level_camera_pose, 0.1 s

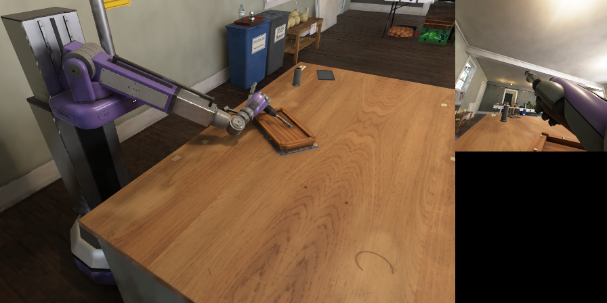R 134 597 1263, 32 35 88, 57 -82 12, 0, tips 65 95 80, 21 36 73, 5 35 75, -11 34 76, -28 44 78. Base. Camera 698, -1 58 82, 100 2 0
R534649566532535588557418512000t500500500i500500500m500500500r500500500l500500500 B500500500

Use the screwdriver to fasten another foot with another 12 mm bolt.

R536649564532535588556418512000t499500500i501500496m500500494r500500496l500500499
